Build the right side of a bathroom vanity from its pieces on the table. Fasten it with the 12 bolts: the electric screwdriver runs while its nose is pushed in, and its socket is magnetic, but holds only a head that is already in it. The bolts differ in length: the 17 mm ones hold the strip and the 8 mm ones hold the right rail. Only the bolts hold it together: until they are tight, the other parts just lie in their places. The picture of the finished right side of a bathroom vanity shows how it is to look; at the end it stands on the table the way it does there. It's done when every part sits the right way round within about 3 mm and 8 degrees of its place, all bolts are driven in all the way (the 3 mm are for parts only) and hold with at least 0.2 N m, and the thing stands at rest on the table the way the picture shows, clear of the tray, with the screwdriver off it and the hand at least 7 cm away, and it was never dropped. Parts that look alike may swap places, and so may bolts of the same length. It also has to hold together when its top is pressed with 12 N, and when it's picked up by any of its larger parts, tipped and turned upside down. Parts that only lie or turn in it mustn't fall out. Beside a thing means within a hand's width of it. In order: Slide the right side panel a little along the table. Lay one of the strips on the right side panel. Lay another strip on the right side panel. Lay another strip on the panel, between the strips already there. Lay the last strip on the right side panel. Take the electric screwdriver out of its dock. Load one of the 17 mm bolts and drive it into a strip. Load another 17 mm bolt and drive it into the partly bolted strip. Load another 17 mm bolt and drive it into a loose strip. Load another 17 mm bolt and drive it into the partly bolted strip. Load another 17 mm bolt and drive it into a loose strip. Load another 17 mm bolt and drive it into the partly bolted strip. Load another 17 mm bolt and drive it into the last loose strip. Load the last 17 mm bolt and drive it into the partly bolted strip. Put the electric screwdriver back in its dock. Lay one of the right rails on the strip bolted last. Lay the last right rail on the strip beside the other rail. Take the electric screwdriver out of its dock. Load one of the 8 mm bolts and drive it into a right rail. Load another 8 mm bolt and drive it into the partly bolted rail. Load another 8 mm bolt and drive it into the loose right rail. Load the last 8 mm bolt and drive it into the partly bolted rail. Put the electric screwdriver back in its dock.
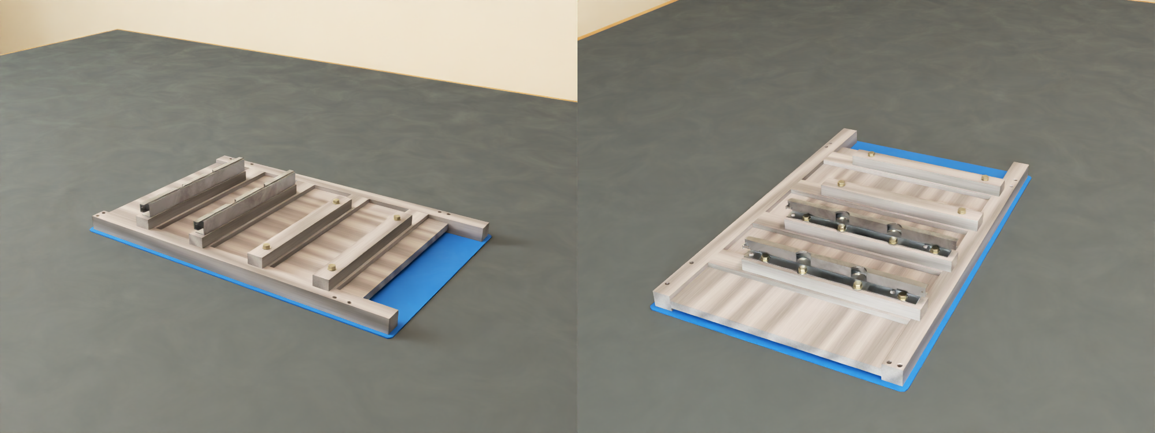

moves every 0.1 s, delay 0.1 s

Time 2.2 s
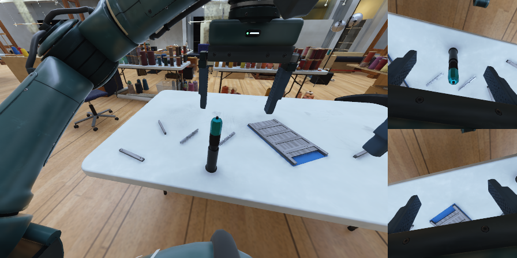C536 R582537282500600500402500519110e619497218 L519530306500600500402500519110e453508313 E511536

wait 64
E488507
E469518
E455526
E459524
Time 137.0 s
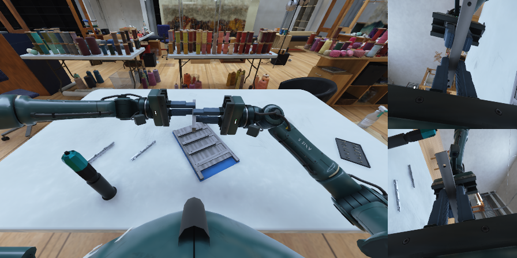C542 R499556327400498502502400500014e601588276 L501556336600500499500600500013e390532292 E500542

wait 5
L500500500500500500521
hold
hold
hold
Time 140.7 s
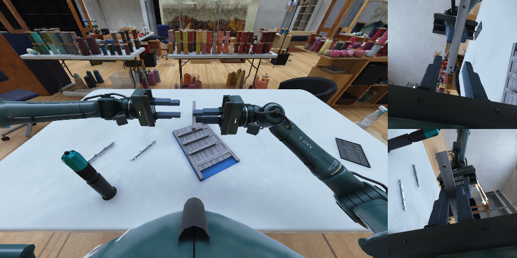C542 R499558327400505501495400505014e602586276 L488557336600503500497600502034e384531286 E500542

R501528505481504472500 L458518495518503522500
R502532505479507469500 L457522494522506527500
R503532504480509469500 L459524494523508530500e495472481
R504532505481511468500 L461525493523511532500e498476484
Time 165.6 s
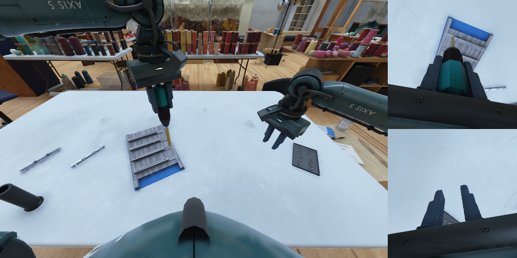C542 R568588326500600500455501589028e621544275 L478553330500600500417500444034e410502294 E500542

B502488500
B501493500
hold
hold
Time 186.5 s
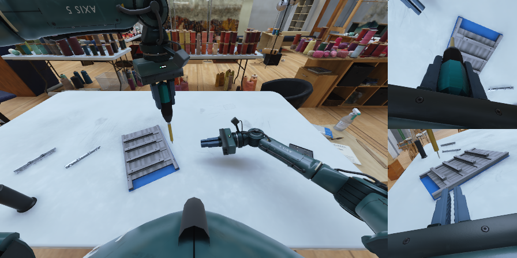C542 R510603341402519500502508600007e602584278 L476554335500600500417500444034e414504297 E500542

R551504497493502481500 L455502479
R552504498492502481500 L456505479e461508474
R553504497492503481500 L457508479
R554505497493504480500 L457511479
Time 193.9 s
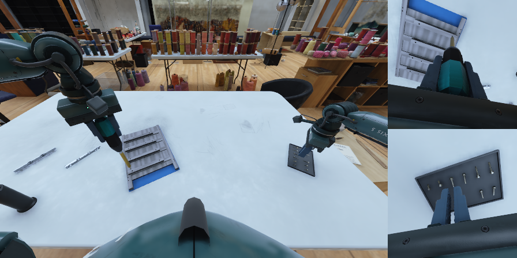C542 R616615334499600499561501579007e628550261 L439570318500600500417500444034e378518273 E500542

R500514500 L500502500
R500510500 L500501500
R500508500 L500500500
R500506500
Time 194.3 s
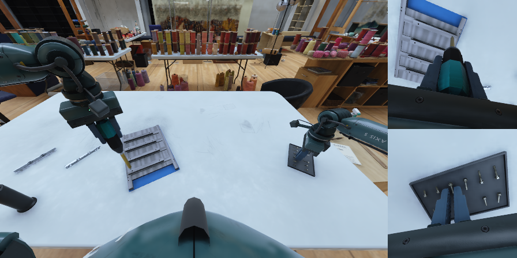C542 R616621334499600499561501580007e628552262 L439571318500600500417500444034e378519273 E500542

R500504500
hold
hold
hold
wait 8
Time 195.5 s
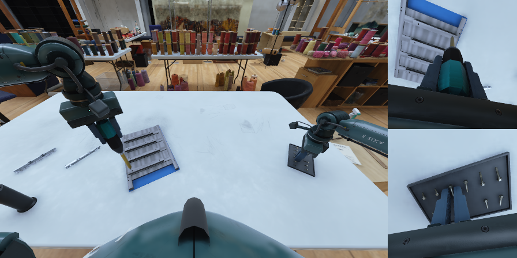C542 R616623334499600499561501580007e628552262 L439571318500600500417500444034e378519273 E500542

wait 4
L500499500
R500502500 L500500500
R500502499500500500493 L500501500
L500503500
L501503500
L501503500
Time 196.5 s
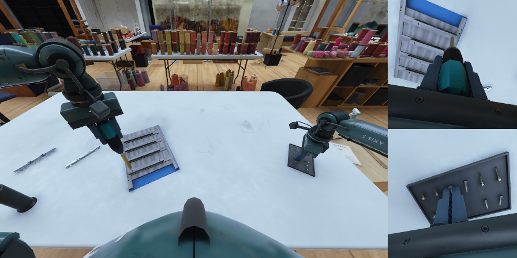C542 R616623334499600500561501579002e628552262 L439572318500600500417500444034e378519273 E500542

L500504500
L500504500
L500504500
L500503500
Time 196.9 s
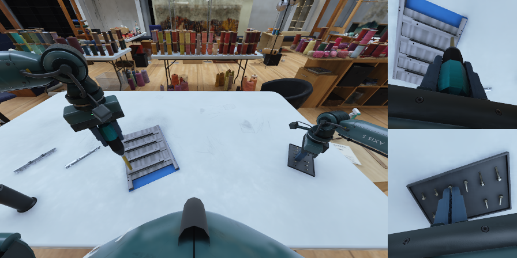C542 R616623334500600500561501579002e628552262 L439575318500600500417500444034e378520274 E500542

L500503500
L501502500
L501501500
hold
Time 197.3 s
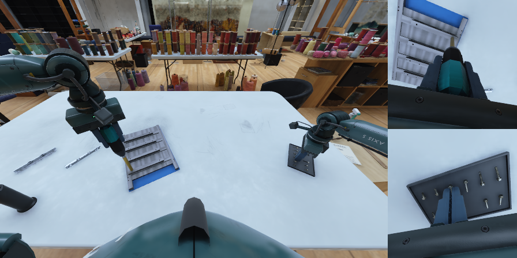C542 R616623334499600500561501579002e628552262 L439576318500600500417500444034e378520274 E500542

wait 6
L500502500
L500504500
L500505500
L500506500
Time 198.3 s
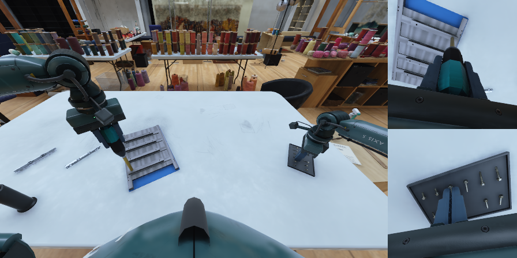C542 R616623334499600500561501579002e628552262 L439577318500600500417500444034e378521274 E500542

hold
hold
R500502500 L500504500
hold
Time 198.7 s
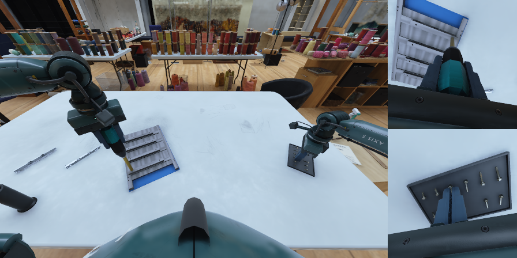C542 R616623334499600500561501580002e628552262 L439577318500600500417500444034e378521274 E500542

hold
hold
hold
hold
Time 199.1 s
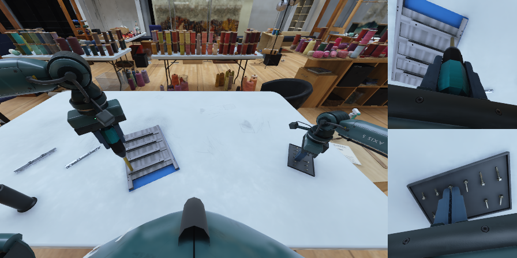C542 R616623334499600499561501580002e628552262 L439577318500600500417500444034e378521274 E500542

hold
hold
hold
hold
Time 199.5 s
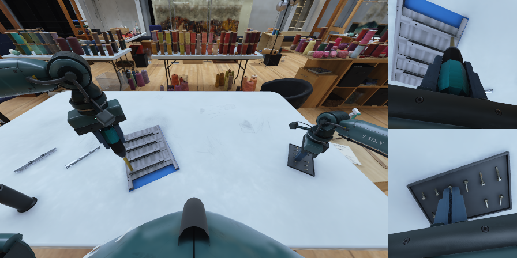C542 R616623334499600499561501580002e628552262 L439577318500600500417500444034e378521274 E500542

hold
R500500500 L500504500
R500496500
R494488500500499502500 L499504500
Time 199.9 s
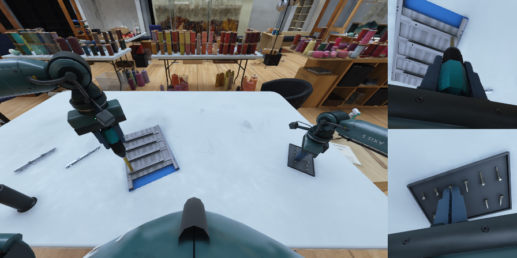C542 R616623334499600499561501580002e628552262 L439577318500600500417500444034e378521274 E500542

R486480501500498505500 L499504500
R471479502500496509500e500493502
R456481502501494514500 L500504500
R446485503501492517500
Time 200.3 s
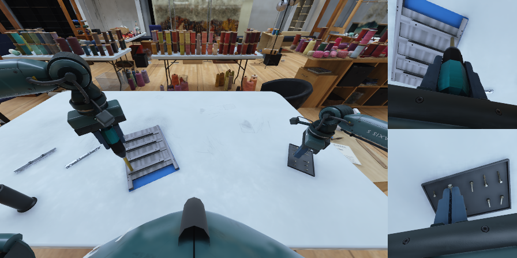C542 R610616334492600499558505581002e628550262 L439578318500600500417500444034e378521274 E500542

R444489503501492518500 L500504500
R443491504502492518500
R444493503503493519500 L500504500
R443494503503493519500
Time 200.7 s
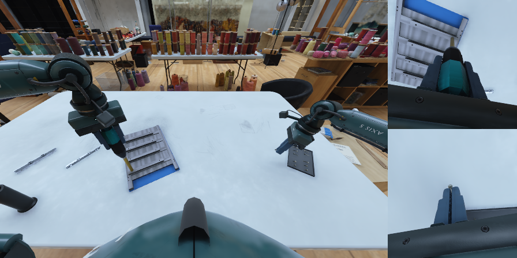C542 R587611336468595499546516588002e627552265 L439578318500600500417500444034e378521274 E500542

R445494503504493519500 L500504500
R443495504504493519500
R444496504505493518500e491511512
R444496504505494518500 L500504500
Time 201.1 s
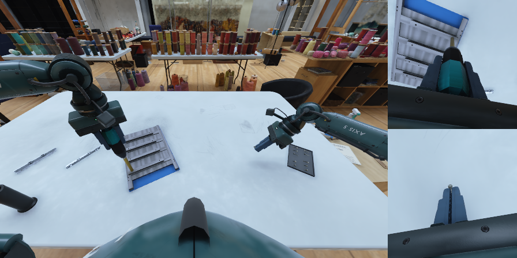C542 R563608337444583499531522593002e624556269 L439578318500600500417500444034e378521274 E500542

R444495503505494519500
R444496503506495519500
R446496504507495518500 L499504500
R445496504507495518500
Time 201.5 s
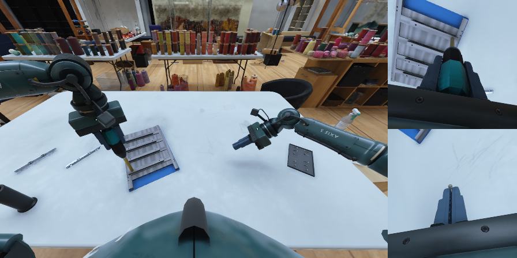C542 R539606339424565500517520596002e619563274 L439578318500600500417500444034e378521274 E500542

R445497504507496519500
R445497503507497519500 L500504500
R446497503507497519500e473528511
R446497503508497518500 L500504500e501499500
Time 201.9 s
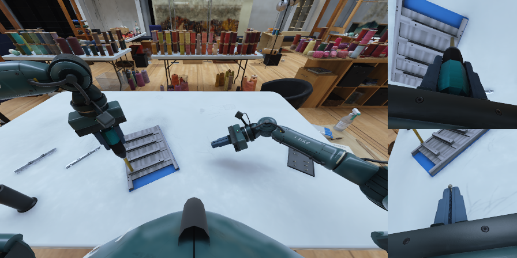C542 R516605340409542500506513599002e609575279 L439578318500600500417500444034e378521274 E500542

R447497503508498518500
R455497502506499516500 L500504500
R466498502505500512500
R480499502503500507500
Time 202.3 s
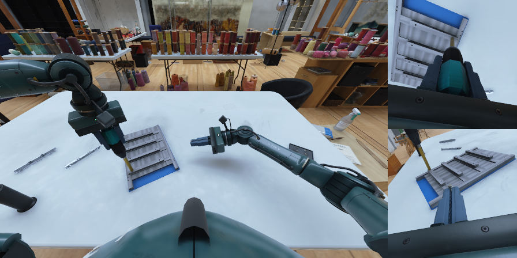C542 R495603341402518499500503600002e595586283 L439578318500600500417500444033e378520274 E500542

hold
R499500500 L500504500
hold
hold
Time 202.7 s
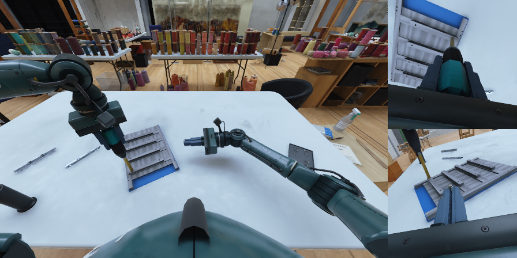C542 R489603342401512500500501600002e591590283 L439578318500600500417500444033e378520274 E500542

hold
L500504500
hold
hold
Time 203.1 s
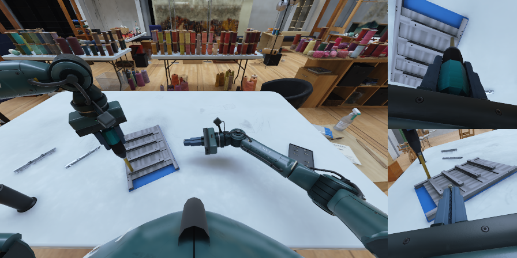C542 R489603342401512500500501600002e591589283 L439578318500600500417500444033e378521274 E500542

hold
hold
hold
hold
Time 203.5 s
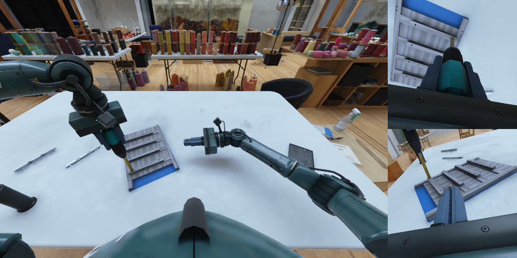C542 R489603342401512500500501600002e591589283 L439579318500600500417500444033e378521274 E500542

hold
L500500500
L500498500
L500498500500497500500
L499498500500496500500
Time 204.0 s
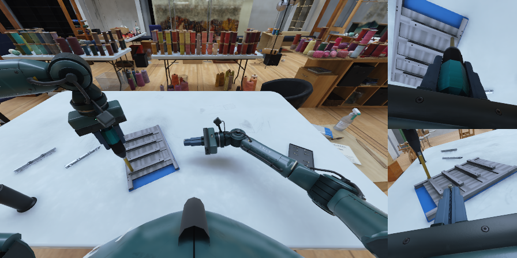C542 R489603342401512500500501600002e591589283 L439578318500600500417500444033e378520274 E500542

L500497500
L500496500
L500495500
L500494500
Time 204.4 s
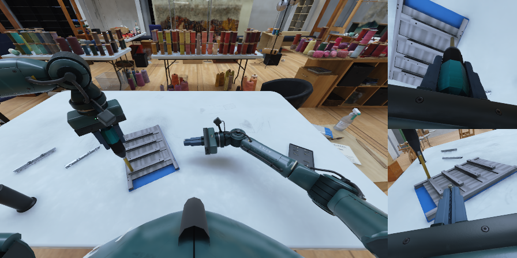C542 R490603342401512500500501600002e591589283 L439577318500600500419500441033e378520273 E500542

hold
hold
hold
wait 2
L500496500
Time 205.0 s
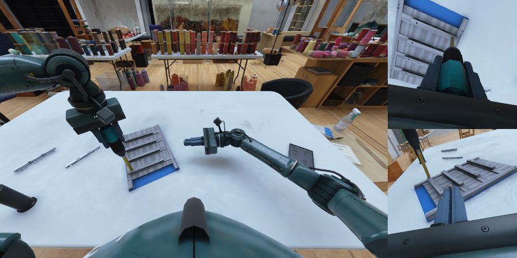C542 R490603342401512500500501600002e591589283 L439576318500600500419500441033e378520274 E500542

L500490499
L502482501
L506475503
L515470508e513482510
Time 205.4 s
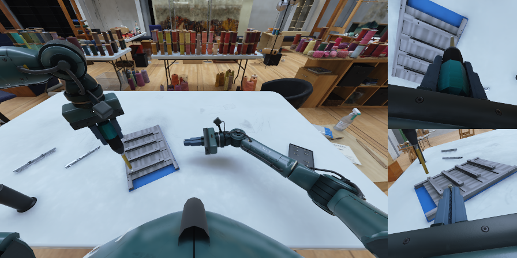C542 R490603342401512500500501600002e591589283 L439571318500600500419500441033e378519273 E500542

L526467513
L535468518500501500500
L541472520
L543478520500501500500e538480526
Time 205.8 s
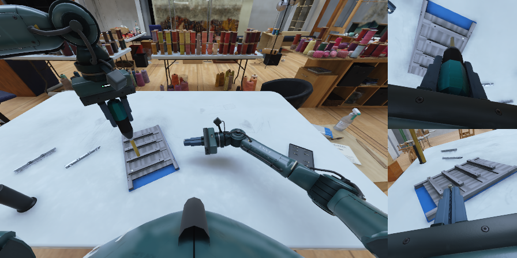C542 R489603342401512500500501600002e591589283 L451558324500600500419500442033e387511281 E500542

L544481521
L546484521500501500500
L547488522
L548493522501501499500e546493521
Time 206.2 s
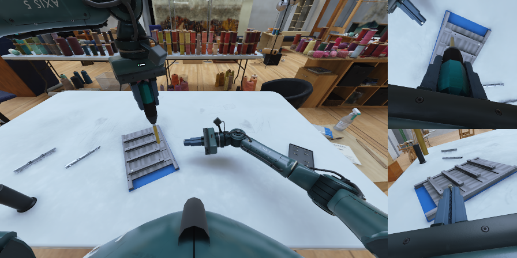C542 R489603342401512500500501600002e591589283 L470551333499600499418499443033e405504292 E500542

L547499522501501499500
L540506519
L526514513501501500500
L513515507
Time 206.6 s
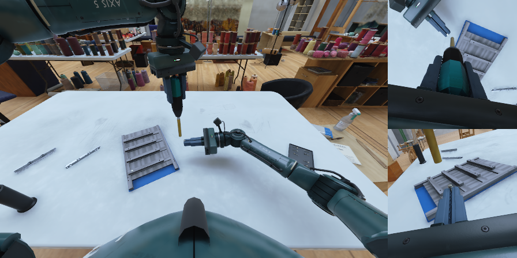C542 R489603342401512500500501600002e591590283 L488552341500600499417499444033e423503300 E500542

L504510503
L500504501
hold
hold
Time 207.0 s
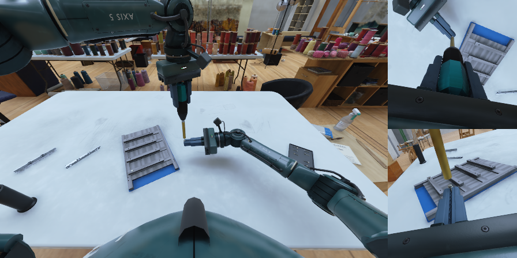C542 R489603342401512500500501600002e591590283 L490556342500600500417500444033e427505302 E500542

hold
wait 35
L500501499
L500506499
L500508500
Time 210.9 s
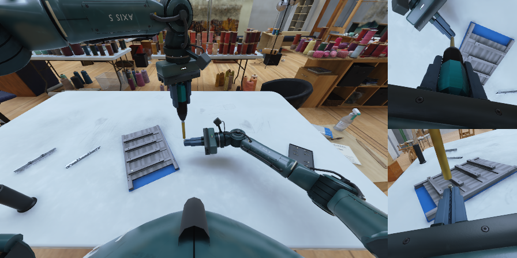C542 R489603342401512500500501600002e591590283 L490557342500600500417500444033e426505302 E500542

L500506500
L500504499
L500504499
L500505500
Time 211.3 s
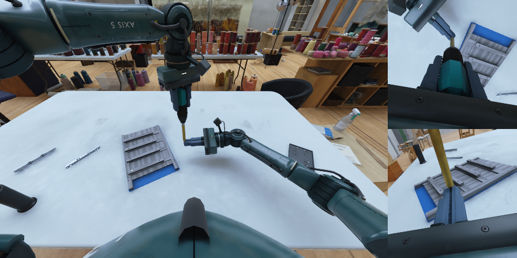C542 R490603342401512500500501600002e591590283 L490560342500600500417500444033e426507303 E500542

R500499500500500502500 L500507500
R500498500501500504500 L500506500
R499496500501500506500 L500505500
R499496500500500506500
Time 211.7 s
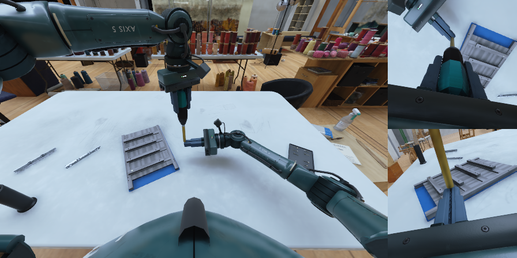C542 R490604342401510500500500600002e590591282 L490562342500600500417500444033e426508303 E500542

R499497500500500507500
R499496500500500506500
R499497500500500504500
L500501499
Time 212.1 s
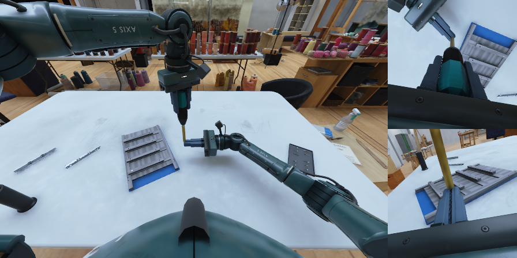C542 R489603342400503500500500600002e588593281 L490562342500600500417500444033e426508303 E500542

L501499499
L501498499
hold
hold
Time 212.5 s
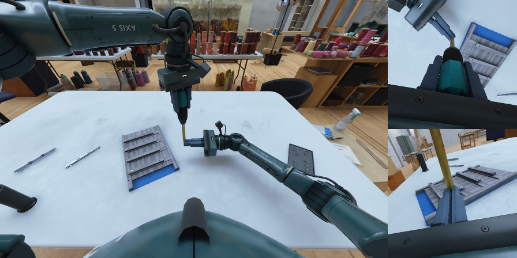C542 R489603342400502500500500600002e588594281 L490561342500600500417500444033e426507303 E500542

hold
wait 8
R500499500500500500514
R500499500500500500507
L500500501
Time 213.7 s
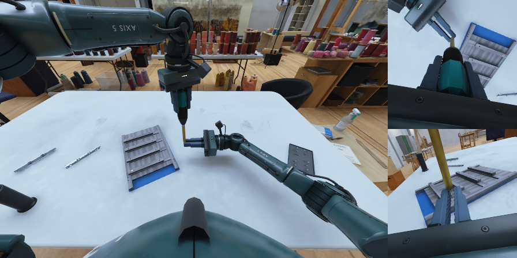C542 R489603342400502500500500600012e588594281 L490561341500600499417499444033e426507303 E500542

R502499499500500501500 L500497501
R506499499 L499493500e501495497
R516500499499500499500 L493487498
R526502500498500495500 L485481494
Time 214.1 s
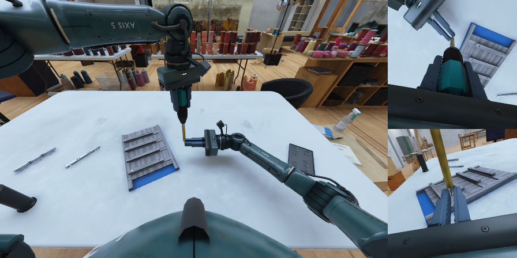C542 R491602342400502500500500600007e588593280 L490559342500600500417500444033e426506303 E500542

R537502500497500491500 L471485487
R546503499495500487500 L458497481
R551504499493501484500 L452511479e452504481
R553503499493501482500 L454520480
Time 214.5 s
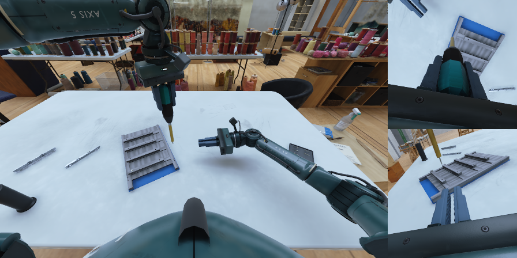C542 R508603342401516500501506600007e599587278 L476556336500600501417500444033e415504298 E500542

R553504499493502481500 L466525485
R554504499493502481500 L479525491
R554505499492503481500 L491519496
R554504499492504481500 L498512498
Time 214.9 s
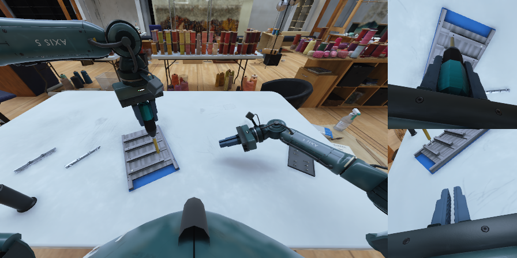C542 R530605341409542500507516598007e613575275 L464567331500600500417500444033e400509292 E500542

R554503499493504480500 L500507499
R554503498494504480500 L500505500
R555503499494505480500
R555504499494505479500
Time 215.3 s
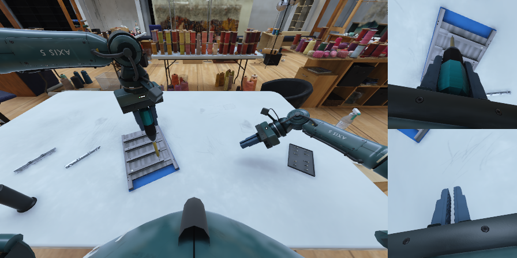C542 R553606340425566500520522596007e621564271 L463571330500600500417500444033e399511292 E500542

R555504500494506479500
R555504500495507479500e507482495
R555503500496507480500
R555502499496507480500
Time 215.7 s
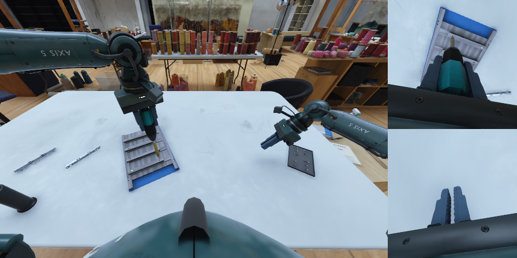C542 R576608340448585500535521591007e624557268 L463571330500600500417500444033e399512292 E500542

R556503499496507479500
R556503499497508478500 L500499500
R557504499498508478500
R557505500498508479500
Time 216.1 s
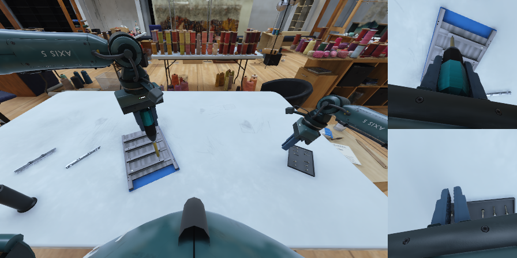C542 R600610339476597500550513585007e626552266 L463571330500600500417500444033e399512292 E500542

R548507500499507483500
R534509499500505487500
R519507499500503492500
R508503500
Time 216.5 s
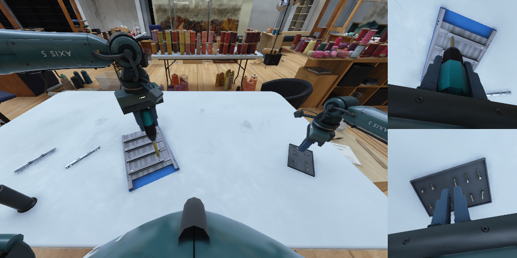C542 R618613339498600499560502580007e627551265 L463571330500600500417500444033e399512292 E500542

R501500500500500499500
hold
R500500500
hold
hold
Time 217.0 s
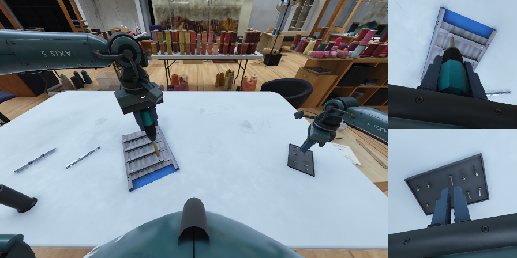C542 R619613339500600499560501580007e627551265 L463571330500600500417500444033e399512292 E500542

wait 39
R500501500
R500503500 L500501500
R500505499 L500502500
R500506499 L500502500
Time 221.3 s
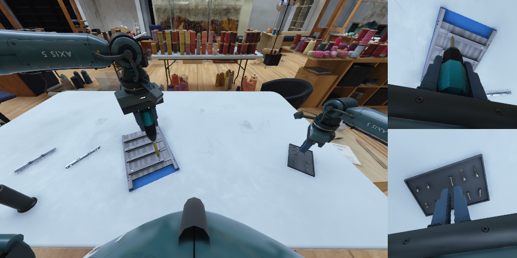C542 R619614339500600499560501580007e627551265 L463571330500600500417500444033e399512292 E500542

R500506500 L500501499
R500506500500501500500 L500501499
R500506500 L500501500
R500506500
